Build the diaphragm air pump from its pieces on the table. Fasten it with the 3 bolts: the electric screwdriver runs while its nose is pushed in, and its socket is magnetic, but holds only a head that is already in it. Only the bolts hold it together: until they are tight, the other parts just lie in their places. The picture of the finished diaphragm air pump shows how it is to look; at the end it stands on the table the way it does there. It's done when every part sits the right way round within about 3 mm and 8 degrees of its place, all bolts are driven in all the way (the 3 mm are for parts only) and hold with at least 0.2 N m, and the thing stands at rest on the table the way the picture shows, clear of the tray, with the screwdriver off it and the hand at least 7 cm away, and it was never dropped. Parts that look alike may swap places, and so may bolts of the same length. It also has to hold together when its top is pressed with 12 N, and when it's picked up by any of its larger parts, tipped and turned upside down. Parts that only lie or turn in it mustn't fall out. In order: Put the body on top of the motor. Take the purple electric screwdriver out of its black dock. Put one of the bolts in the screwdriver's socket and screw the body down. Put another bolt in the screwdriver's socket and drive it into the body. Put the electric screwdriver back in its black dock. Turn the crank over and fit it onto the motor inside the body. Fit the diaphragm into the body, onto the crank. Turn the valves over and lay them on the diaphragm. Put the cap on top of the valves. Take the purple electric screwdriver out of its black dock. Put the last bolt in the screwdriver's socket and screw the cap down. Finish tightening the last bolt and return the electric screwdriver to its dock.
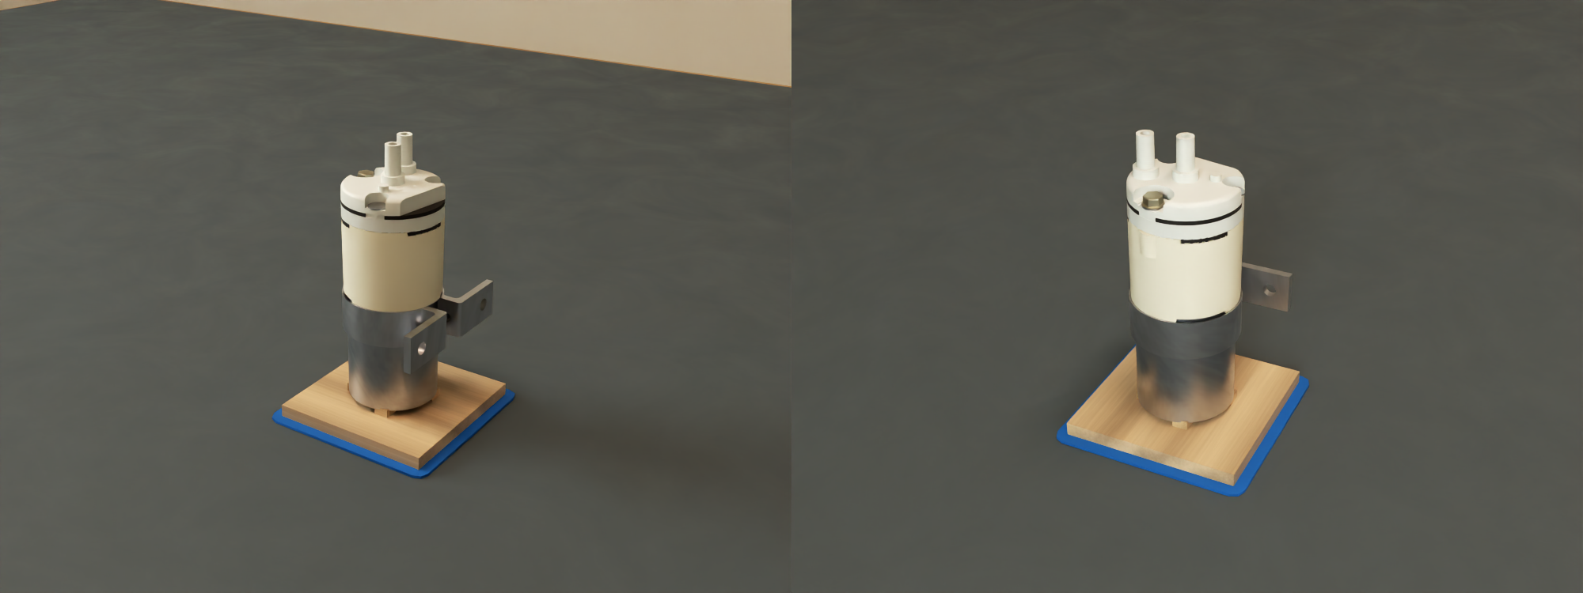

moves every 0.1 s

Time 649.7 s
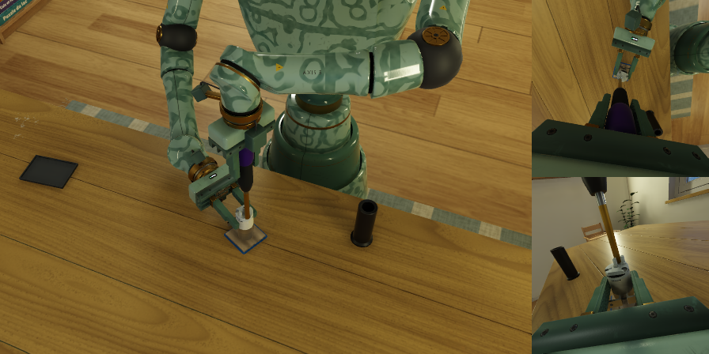C550 R484733416562514423422500438035e442694524 L485689414498600500574501567034e558631418

L499504500
L499502501
L500499502
L500498501
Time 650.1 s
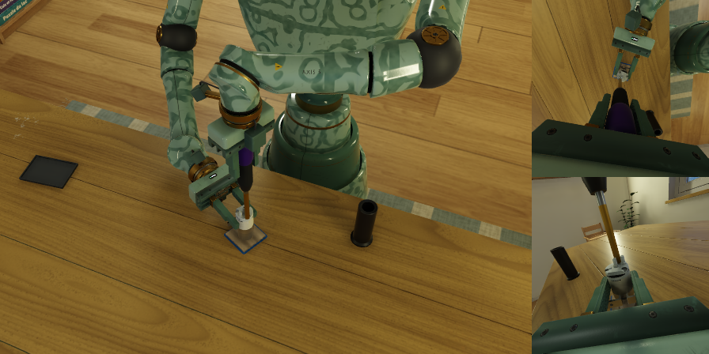C550 R484733416562514423422500438035e442694524 L485689415498600500574501567034e558631418

hold
L499502501
L499505501
L499506501
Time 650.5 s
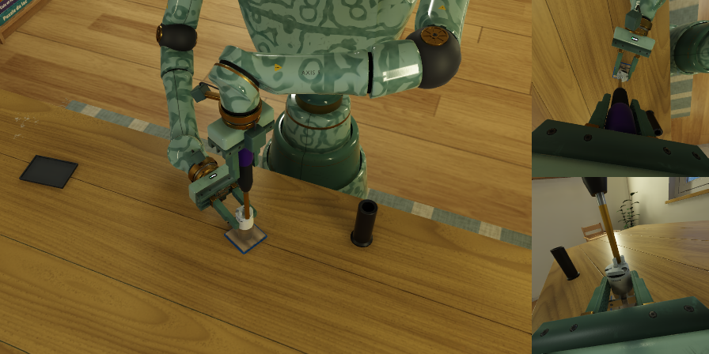C550 R484733416562514423422500438035e442694524 L485689414499600500574501567034e558631418

hold
L500502501
L500499501
L500498501
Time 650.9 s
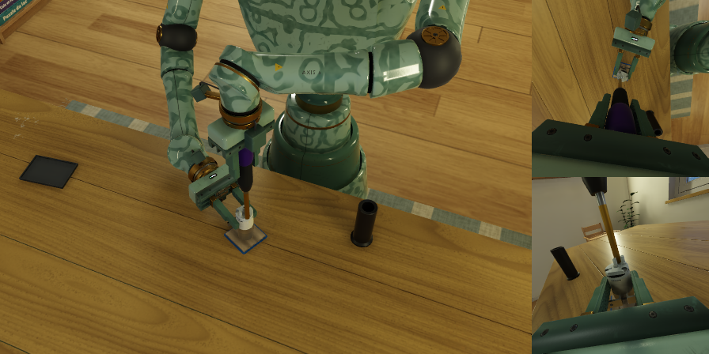C550 R484733416562514423422500438035e443694524 L485689414499600500574501567034e558631418

hold
L500502501
L500506501
L499507500
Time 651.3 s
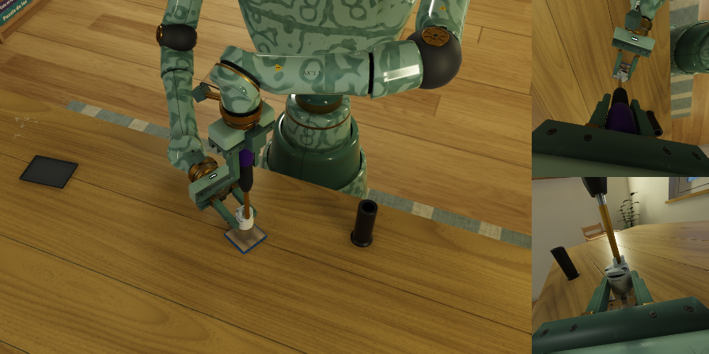C550 R484733416562514423422500438035e442694524 L485690414498600500574501567034e558631418

hold
L500503501
L501500501
L501498500
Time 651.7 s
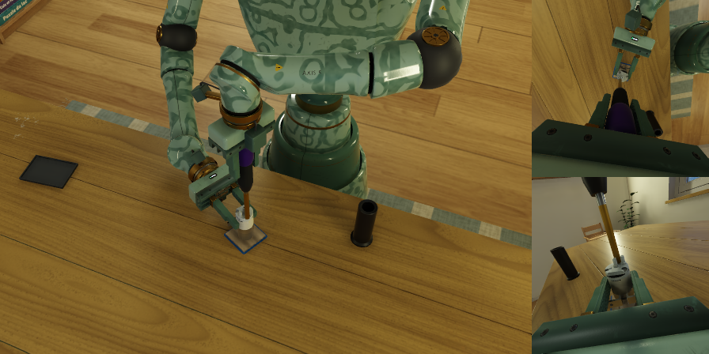C550 R484733416562514423422500438035e442694524 L485689414498600500574501567034e558631418

hold
hold
hold
hold
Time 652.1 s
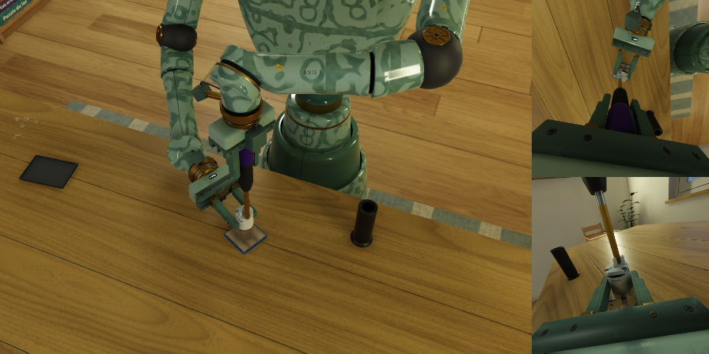C550 R484733416562514423422500438035e442694524 L485689414498600500574501567034e558631418

hold
hold
hold
hold
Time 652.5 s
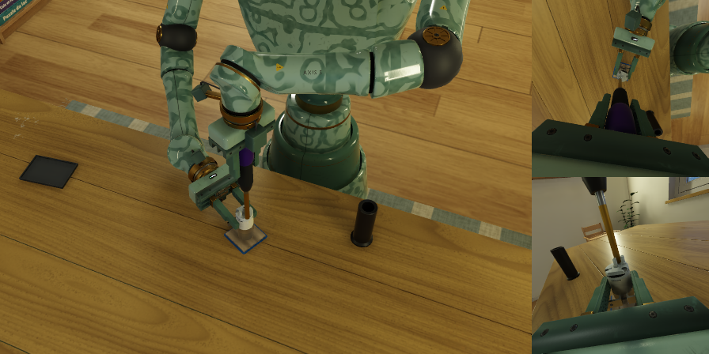C550 R484733416562514423422500438035e442694524 L485689414498600500574501567034e558631418

L500503501
L500504501
hold
L500503500
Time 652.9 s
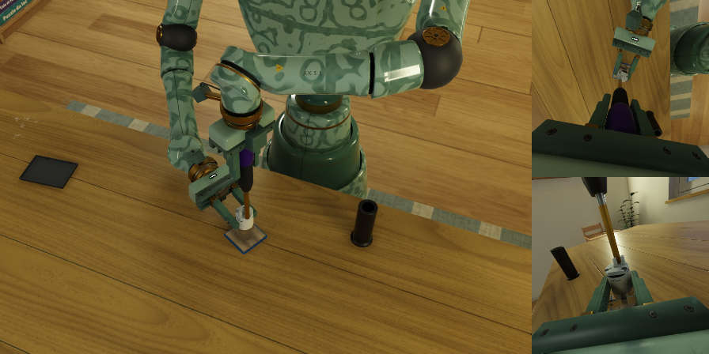C550 R484733416562514423422500438035e442694524 L485689414498600500574501567034e558631418

L500504500
hold
hold
L500503501
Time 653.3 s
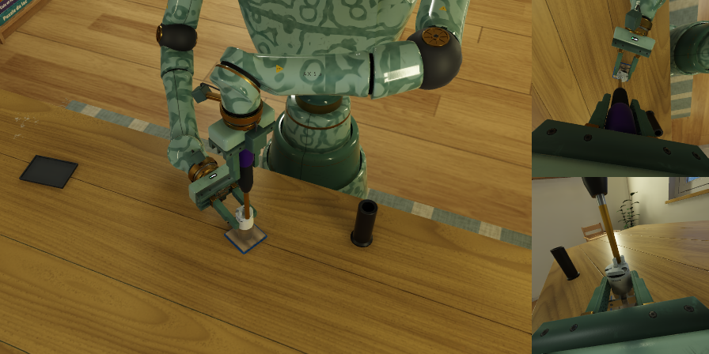C550 R484733416562514423422500438035e443694524 L485690414498600500574501567034e558631418

hold
hold
hold
hold
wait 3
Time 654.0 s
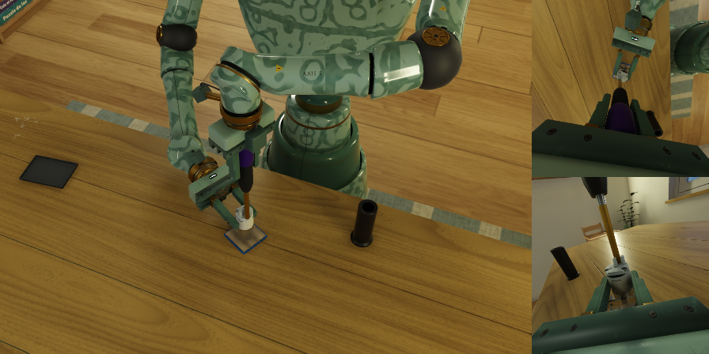C550 R484733416562514423422500438035e443694524 L485690414498600500574501567034e558631418

hold
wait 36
L500502500
L500498500
L500492500
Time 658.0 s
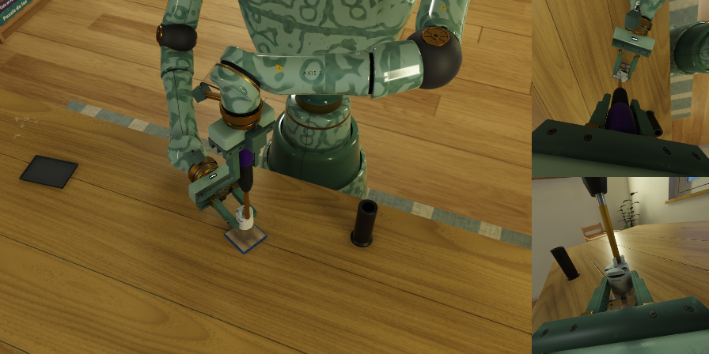C550 R484733416562514423422500438035e442694524 L485689414498600500574501567034e558631418

L500488501
R499500499500501500515 L501483501
L501482500
L500483499
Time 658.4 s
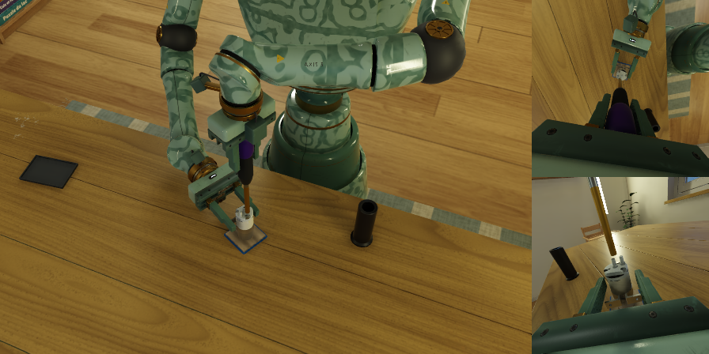C550 R484733416561514422421500438050e443694524 L485683415498600501574501567034e558627417

L500486499
L500489500
R501499501
hold
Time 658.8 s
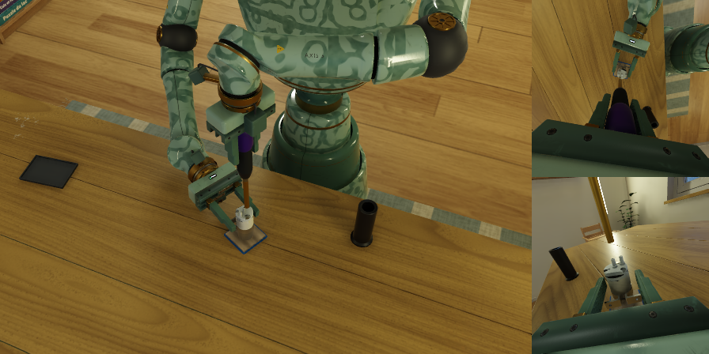C550 R484732416561514422421500438050e443694524 L485679414498600501574501567034e558625417

hold
hold
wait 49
L502498501
L507496501500501500500
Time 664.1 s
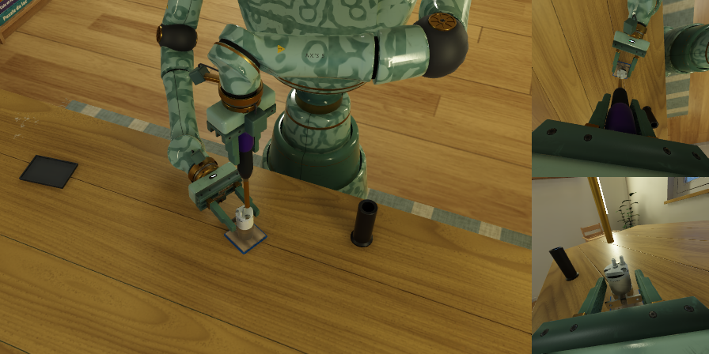C550 R484733416561514422421500438050e443694524 L485679414498600501575501567034e559625417

R499499502 L513493501500504500500
R498499503 L520491500500506500500
R497499504 L529490500500508499500
R497498506 L540489501500511499500
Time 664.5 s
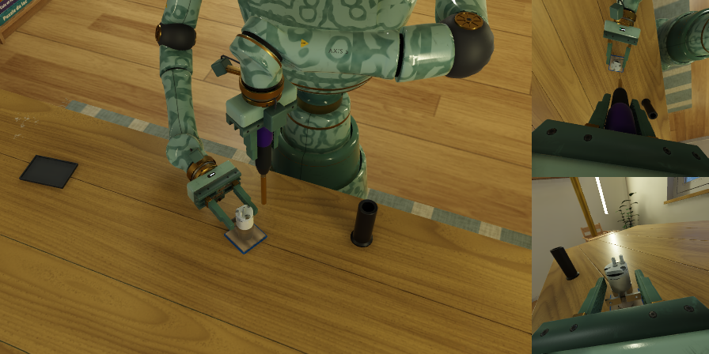C550 R483732417561514422421500438050e442694525 L495676414499600500581501559034e567623415

R496498508 L547489502500513499500
R494498509 L548492502500514499500
R492497510 L547495502500514499500
R491497511 L548497501500514499500
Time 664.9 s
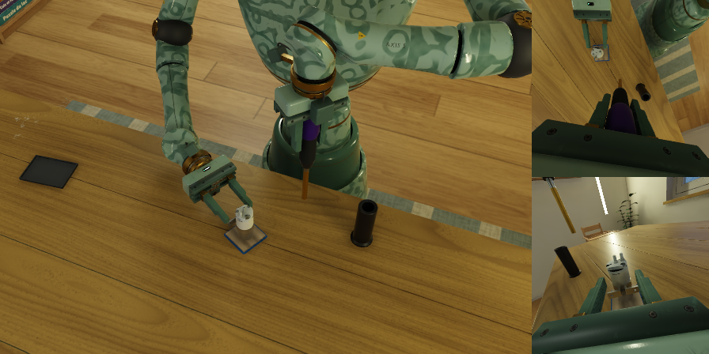C550 R480731421561514422421500438050e440694529 L516673415499600500591501541034e586622414

R491497512 L550499500500515499500
R490496514 L550503500500515499500
R489495515 L547506500500514499500e543512512
R487494516 L541511501500512499500
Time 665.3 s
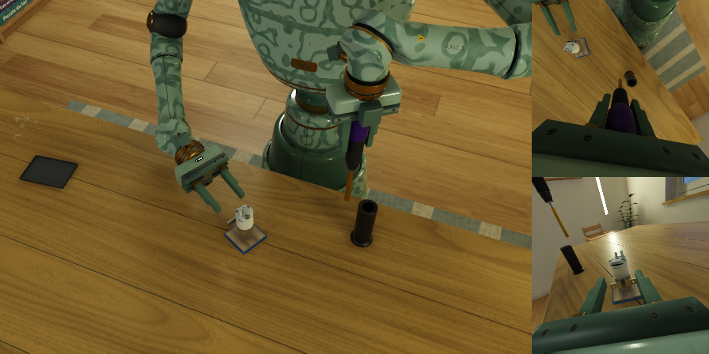C550 R475730427561514422421500438050e436693535 L536675415499600500598501521034e606626418

R486492517 L533516502500510499500
R487492517 L523521502500507499500
R487492516 L514525501500504499500
R487491515 L507527500
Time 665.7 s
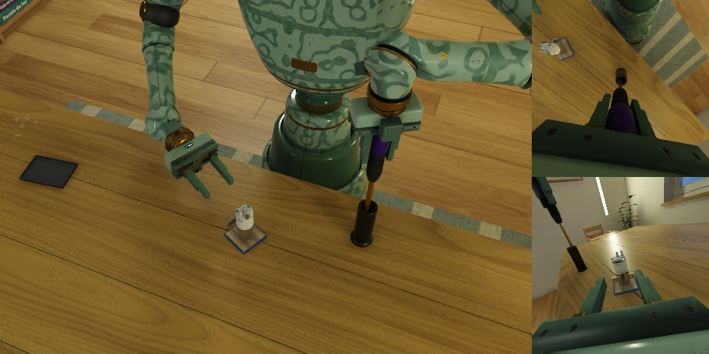C550 R469726434561514422421499438050e431690542 L545685415500600500599500512034e616632422

R487490515 L503527500
R489492515 L501526501
R490493515 L501525501
R491494513 L501526502
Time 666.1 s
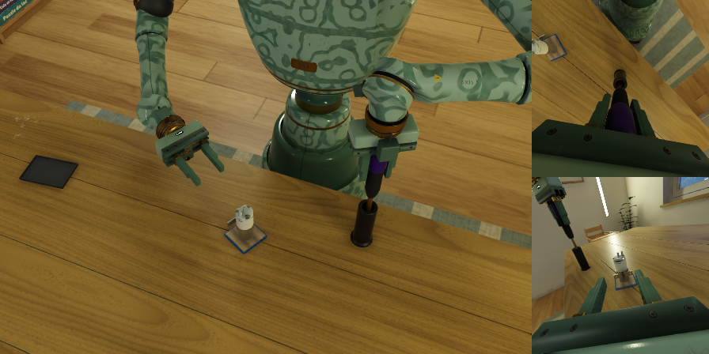C550 R464723440561514422421500438050e427687549 L545697415501600500599499512034e617639424

R492495511 L501525502
R494496508 L500520502
R496496506 L500514501
R497497504 L500509501
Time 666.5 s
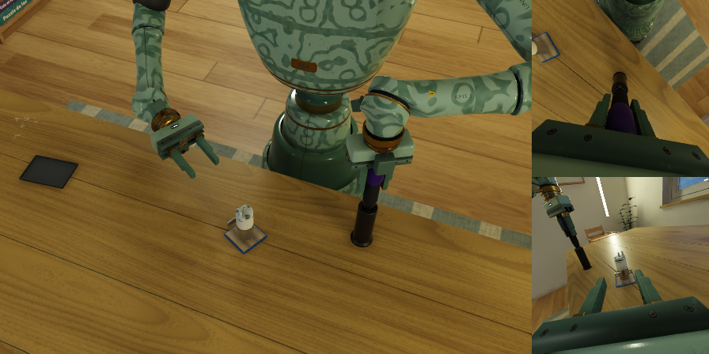C550 R462722443561514422421500438050e425685552 L546706416501600500599499512034e617644425

L500505500
L500502501
R500500501
hold
hold
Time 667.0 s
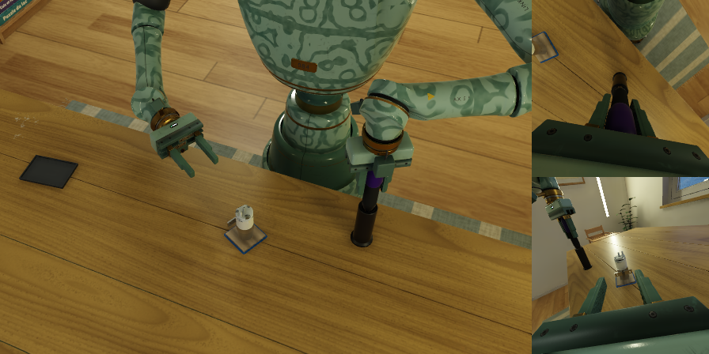C550 R462722443561514422421500438050e425685553 L545707416500600500599500512034e617645426

hold
L500499500
L500500500
L500502500
L500503499
L500503499
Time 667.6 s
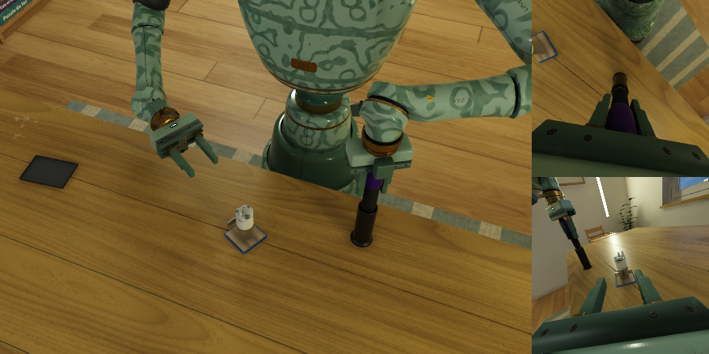C550 R462722443561514422421500438050e425685553 L545708416500600500599500512034e616646426

L500502500500501500500
L500502500
hold
L500499500
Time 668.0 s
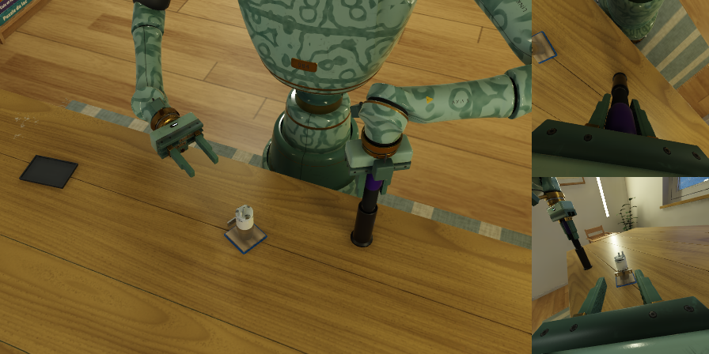C550 R462722444561514422421500438050e425685553 L545709416501600500599499512034e616646426

hold
hold
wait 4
L500500500500500500525
hold
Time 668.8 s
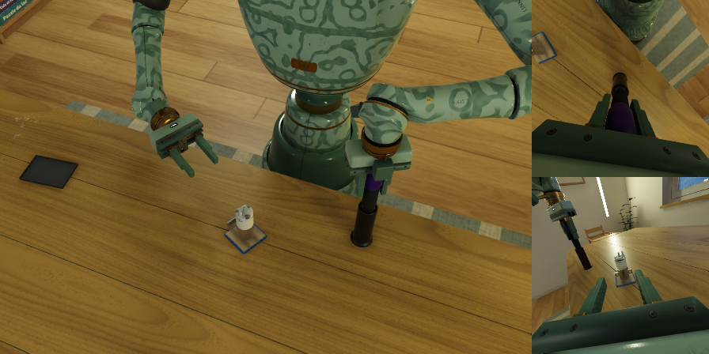C550 R462721443561514422421500438050e425685553 L545709416501600501599499512036e616646426

hold
L501500500
hold
hold
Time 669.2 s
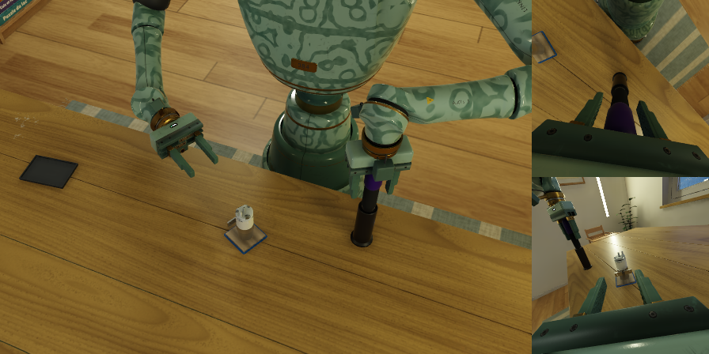C550 R462722443561514422421500438050e425685553 L546709416501600500599499511059e616646426

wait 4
L500499500
L500497500
L500494500
L499488500
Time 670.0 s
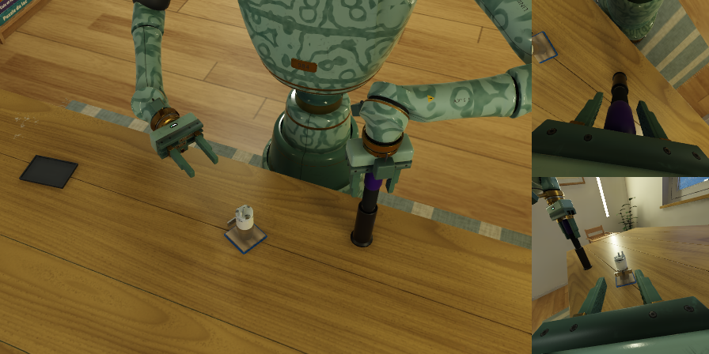C550 R462722443561514422421500438050e425685553 L546707416501600500599499511059e616645426

L499481500
L499474501
L499470501
L500469501
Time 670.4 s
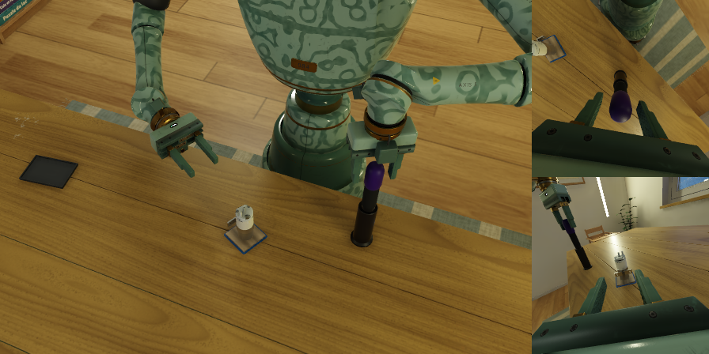C550 R462722443561514422421500438050e425685553 L545696416500600500599500511059e617640424

L501470500500500500500
L501474500
L500480500
L500486501
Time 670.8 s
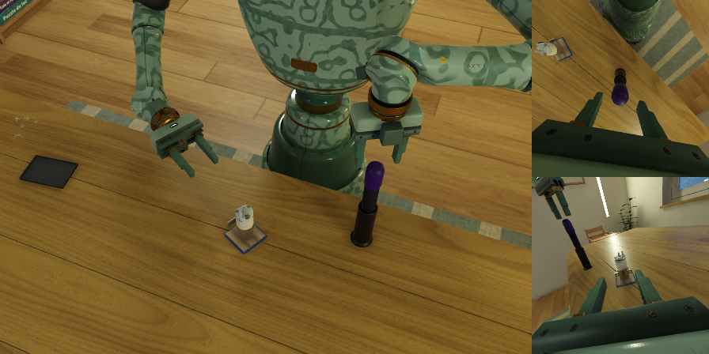C550 R462722443561514422421500438050e425685553 L545686416500600500599500512059e617634423

L500491501500500500500
hold
hold
L500499500
hold
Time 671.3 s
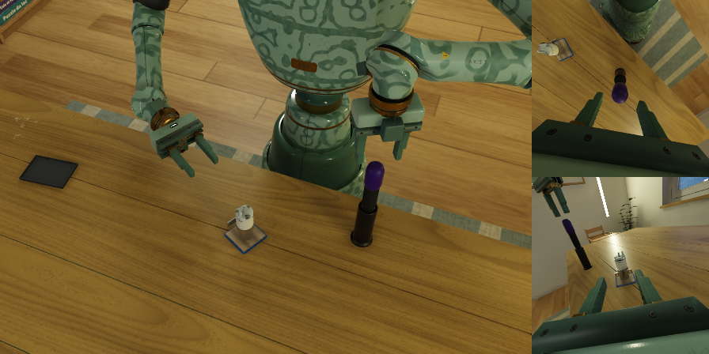C550 R462722443561514422421500438050e425685553 L545684416500600500599500512059e617632423

hold
hold
hold
hold
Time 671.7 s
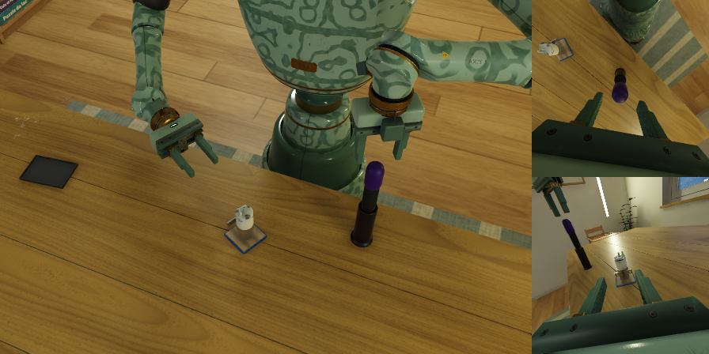C550 R462722443561514422421500438050e425685553 L545684416500600500599500512059e617632423

hold
hold
hold
hold
